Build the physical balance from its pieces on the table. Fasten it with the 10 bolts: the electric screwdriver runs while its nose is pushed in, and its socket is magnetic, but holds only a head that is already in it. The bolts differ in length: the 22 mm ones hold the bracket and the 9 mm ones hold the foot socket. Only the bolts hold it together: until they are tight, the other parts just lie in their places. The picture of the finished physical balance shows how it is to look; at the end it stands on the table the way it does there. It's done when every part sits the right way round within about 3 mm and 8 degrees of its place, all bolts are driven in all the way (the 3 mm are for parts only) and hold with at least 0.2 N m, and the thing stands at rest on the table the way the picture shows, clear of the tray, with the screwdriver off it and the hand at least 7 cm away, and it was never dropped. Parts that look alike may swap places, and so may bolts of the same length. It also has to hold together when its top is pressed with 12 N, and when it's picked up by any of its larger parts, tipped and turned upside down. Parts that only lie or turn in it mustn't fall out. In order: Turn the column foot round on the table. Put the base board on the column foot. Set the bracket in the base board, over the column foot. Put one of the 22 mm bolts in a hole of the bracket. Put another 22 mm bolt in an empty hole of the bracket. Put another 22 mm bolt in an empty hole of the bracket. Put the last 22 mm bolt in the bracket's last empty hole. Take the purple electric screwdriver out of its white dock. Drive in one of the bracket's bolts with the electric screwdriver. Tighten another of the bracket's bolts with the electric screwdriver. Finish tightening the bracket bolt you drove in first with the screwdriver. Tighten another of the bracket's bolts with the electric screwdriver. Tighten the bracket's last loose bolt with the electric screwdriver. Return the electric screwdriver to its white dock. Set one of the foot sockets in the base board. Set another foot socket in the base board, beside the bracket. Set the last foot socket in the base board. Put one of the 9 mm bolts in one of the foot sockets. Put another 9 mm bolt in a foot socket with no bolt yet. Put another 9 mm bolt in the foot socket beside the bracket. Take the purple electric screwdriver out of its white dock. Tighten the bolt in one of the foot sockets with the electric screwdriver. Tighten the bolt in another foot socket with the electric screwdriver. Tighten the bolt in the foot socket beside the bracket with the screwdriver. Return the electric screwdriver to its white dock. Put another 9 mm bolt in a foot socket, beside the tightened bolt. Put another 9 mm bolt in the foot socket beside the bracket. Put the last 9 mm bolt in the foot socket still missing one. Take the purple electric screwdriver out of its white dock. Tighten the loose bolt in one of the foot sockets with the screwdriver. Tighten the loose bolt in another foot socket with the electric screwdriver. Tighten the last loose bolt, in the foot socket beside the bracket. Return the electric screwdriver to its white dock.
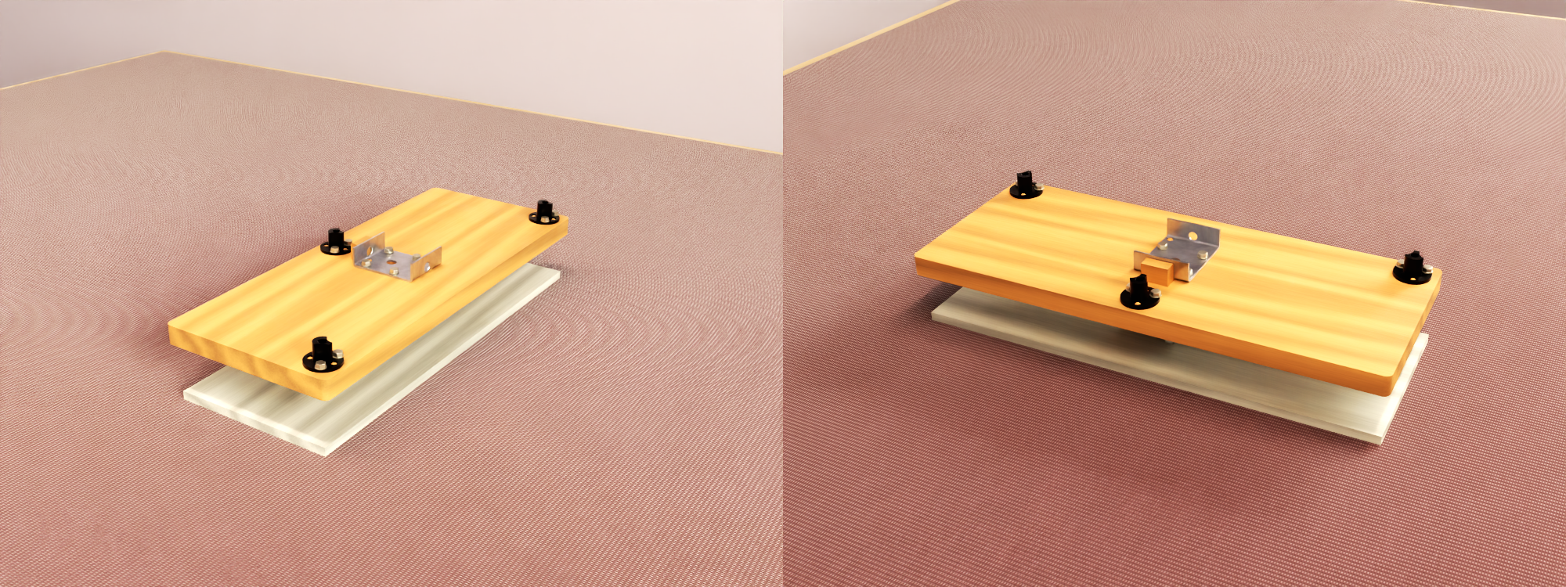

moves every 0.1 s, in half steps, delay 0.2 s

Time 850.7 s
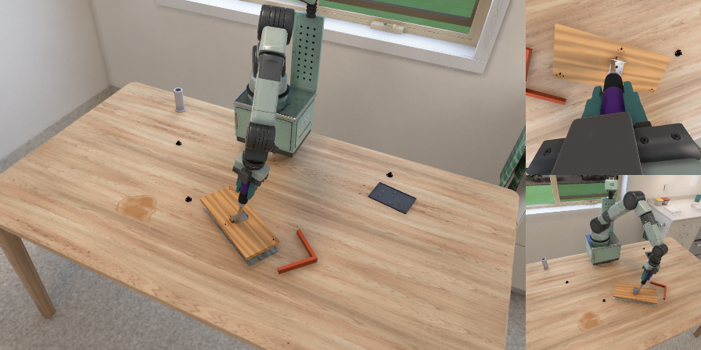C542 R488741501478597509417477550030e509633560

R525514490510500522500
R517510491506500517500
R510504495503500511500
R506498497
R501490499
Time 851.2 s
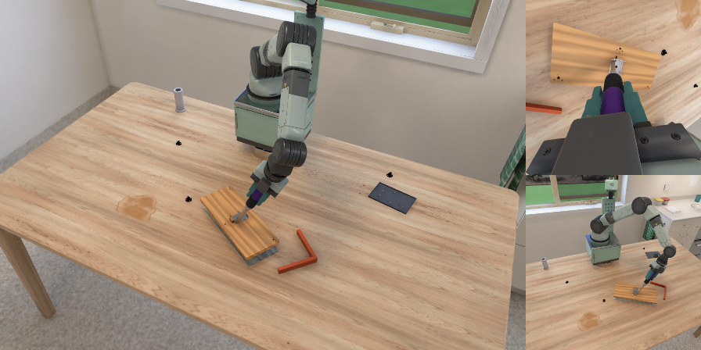C542 R495744498459590517423456547030e523642554

R503484497
R504484498
R506486497
hold
hold
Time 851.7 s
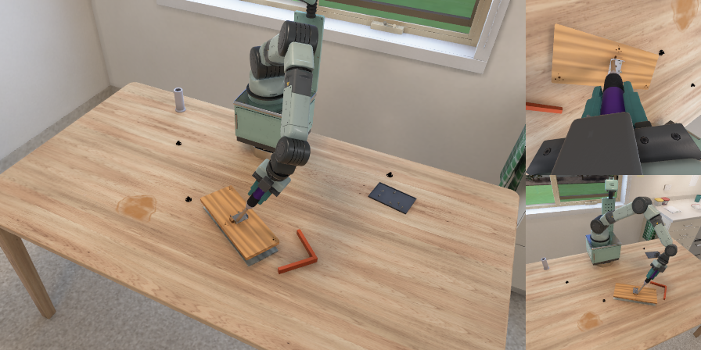C542 R496741498458589517424455547030e525642555

hold
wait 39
R499494501
R496484504500500497500
R489474512497500492500
R479470526491502481500
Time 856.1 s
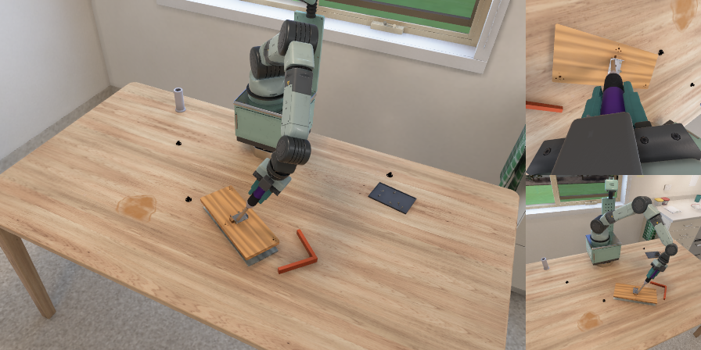C542 R496740498458589517424456547030e525641555

R468472538487502472500
R460476544486502468500
R460484544487500467500
R460490544486500465500
R464498540487500469500
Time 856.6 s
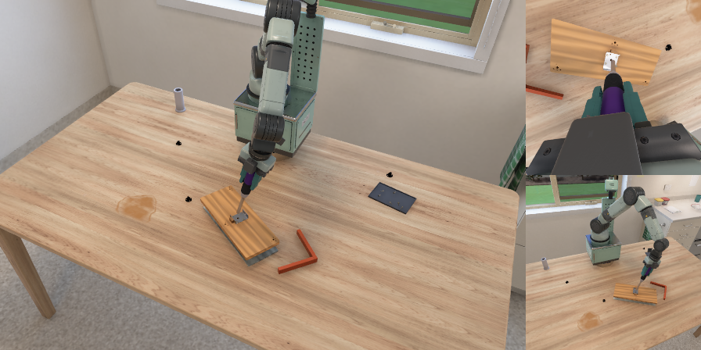C542 R489734506479597508417478551030e513628564

R472508531490502478500
R482514519494502486500
R492514509
R497512503
hold
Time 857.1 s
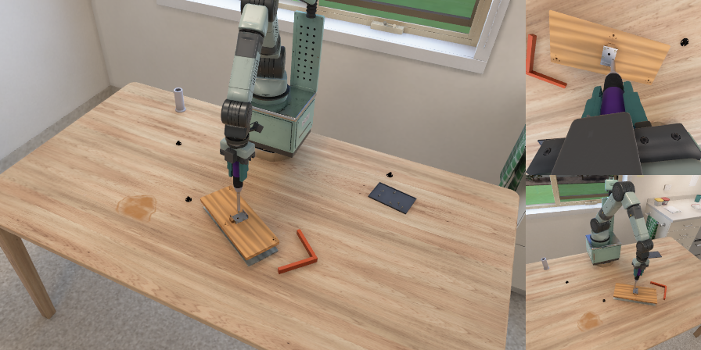C542 R482736514500600499415500553030e498621573

hold
hold
R500498500
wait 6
R500502500
R499508501
R500512503
R501514501
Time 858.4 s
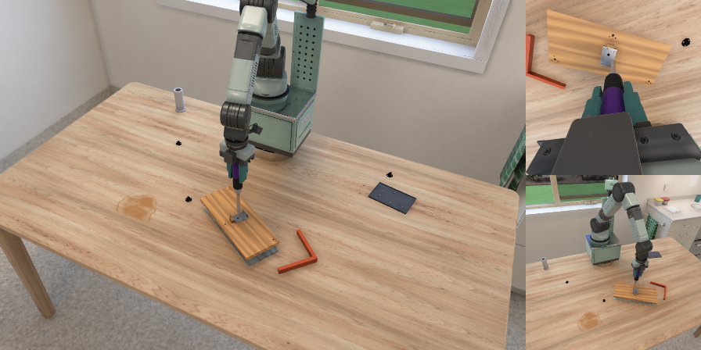C542 R482737514499600499415500553030e497622572

R500516500
R500516500
hold
hold
hold
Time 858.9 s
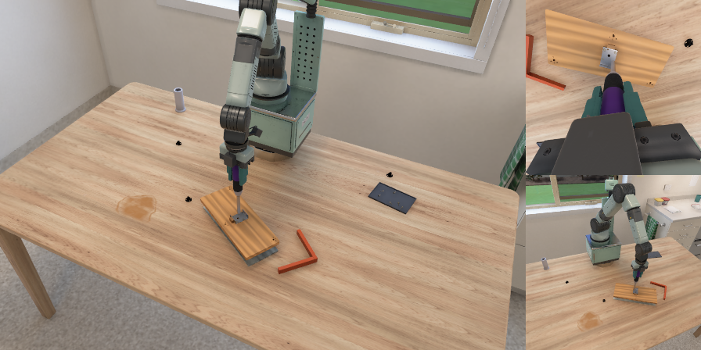C542 R482739514500600499415500553030e497623571

hold
R500508503
hold
hold
hold
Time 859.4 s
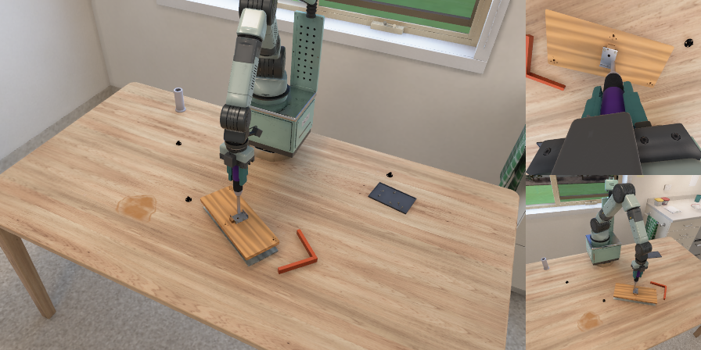C542 R482740514500600499415501553030e497623571

hold
R500510503
hold
hold
hold
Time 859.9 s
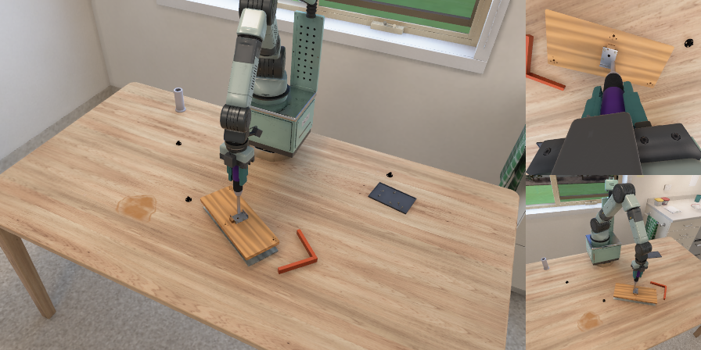C542 R482740514500600499415501553030e497623571

hold
Re490504496
hold
hold
hold
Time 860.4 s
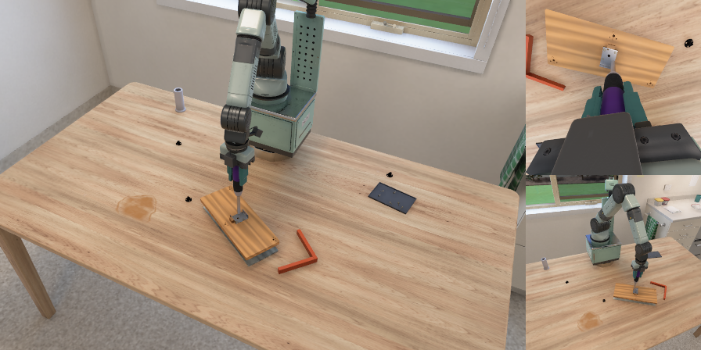C542 R482740514500600499415500553030e496623571

hold
hold
R499508501
hold
hold
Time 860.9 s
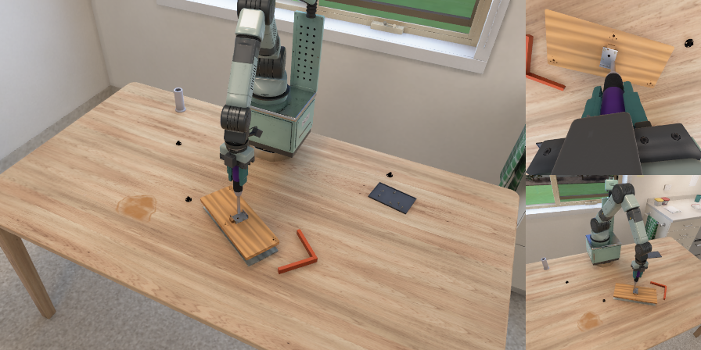C542 R482740514500600499415500553030e495623571

R500508503
hold
R500508503
hold
hold
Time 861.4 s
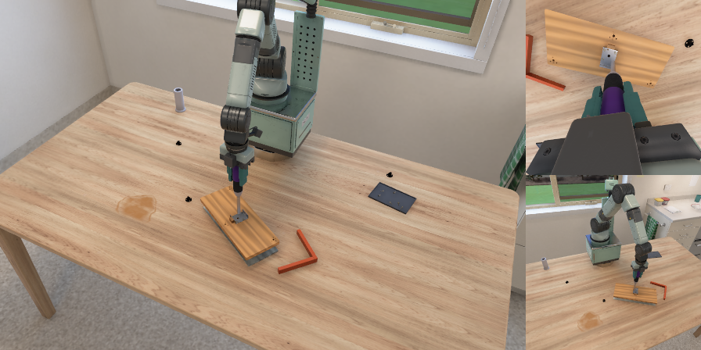C542 R482740514500600499415500553030e495623571

R500510503
hold
R499508501
hold
hold
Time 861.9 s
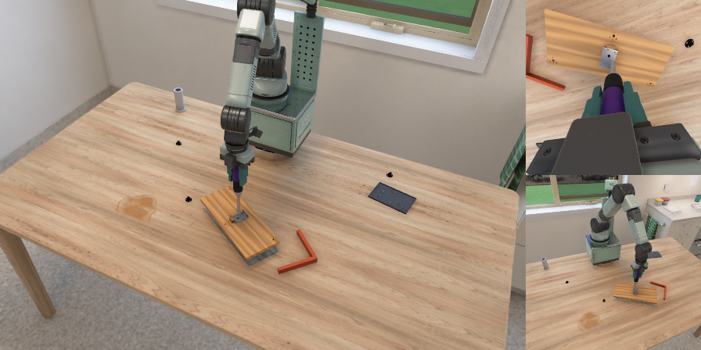C542 R482740514500600499415500553030e495623571

R500508503
hold
R500508503
hold
hold
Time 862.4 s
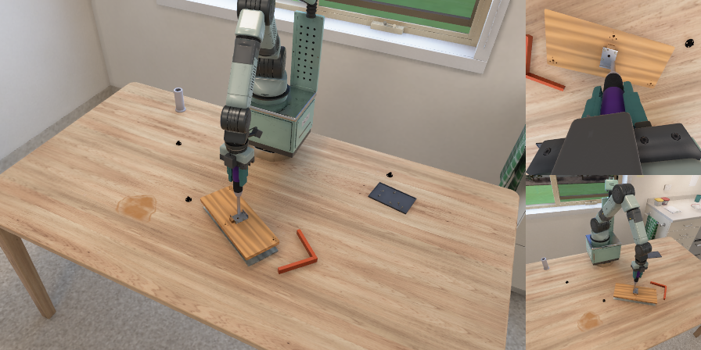C542 R482740514500600499415500553030e495623571

R500510503
hold
hold
R499508501
hold
